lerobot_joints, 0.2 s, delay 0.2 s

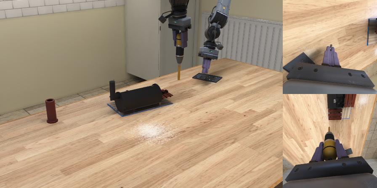R joints 68 33 -93 102 -72 -18 65, 410 -107 289, 0 12 -99, -100 0 0, 36. L joints 54 39 -122 88 -12 -15 -79, 346 155 86, 14 -36 -92, -46 -85 27, 2. Torso joints 664. Base. Camera 1437 -1178 647, -72 59 -38, 64 77 -1
{"right_j1.pos": 68.2, "right_j2.pos": 33.1, "right_j3.pos": -93.5, "right_j4.pos": 102.1, "right_j5.pos": -71.7, "right_j6.pos": -18.0, "right_j7.pos": 65.0, "right_grip.pos": 38, "left_j1.pos": 54.4, "left_j2.pos": 38.7, "left_j3.pos": -121.7, "left_j4.pos": 88.3, "left_j5.pos": -12.4, "left_j6.pos": -14.5, "left_j7.pos": -79.3, "left_grip.pos": 2, "t1.pos": 663.7, "forward.pos": 0.0, "left.pos": 0.0, "turn_left.pos": 0.0}

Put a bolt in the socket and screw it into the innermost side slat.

{"right_j1.pos": 68.2, "right_j2.pos": 33.1, "right_j3.pos": -93.5, "right_j4.pos": 102.0, "right_j5.pos": -71.7, "right_j6.pos": -17.9, "right_j7.pos": 64.9, "right_grip.pos": 0, "left_j1.pos": 48.0, "left_j2.pos": 31.9, "left_j3.pos": -123.8, "left_j4.pos": 77.7, "left_j5.pos": 14.6, "left_j6.pos": -10.1, "left_j7.pos": -98.1, "left_grip.pos": 0, "t1.pos": 664.4, "forward.pos": 0.1, "left.pos": -0.2, "turn_left.pos": 0.0}
